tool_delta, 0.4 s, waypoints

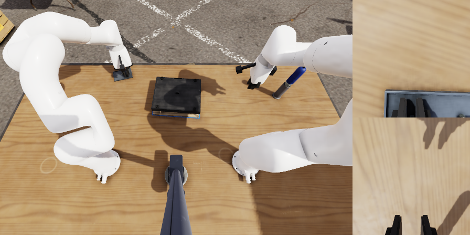R 376 637 514, 0 100 0, 13 0 99, 22. L -309 757 695, 8 96 -25, -95 0 -31, 10. Head 0 63. Camera 788, 0 89 45, 100 0 0

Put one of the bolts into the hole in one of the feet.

L500500501500500500490 E499500
